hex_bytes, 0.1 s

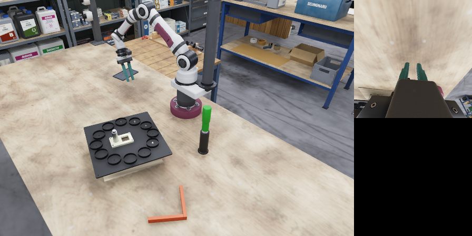R -270 726 1317, 23 93 -27, 83 -4 56, 20. Camera 810, 0 61 79, 100 -1 0

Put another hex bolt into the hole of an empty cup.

90886D7DB81489680EBF9
